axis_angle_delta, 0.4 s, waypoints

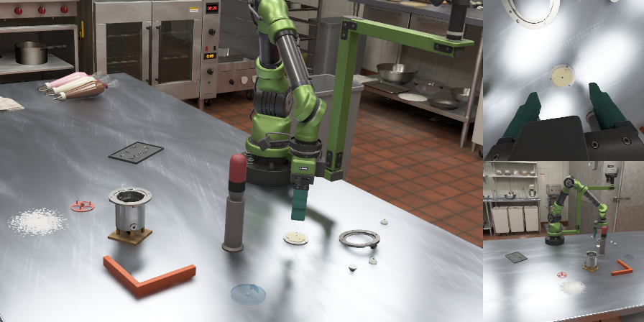R 183 331 85, 0 0 -100, 68 74 0, 76. Camera 1037 1230 657, -57 -74 -36, -81 59 6

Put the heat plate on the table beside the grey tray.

position: -1.0 1.4 -1.7; rotation: 0.09 0.05 0.99 4.1
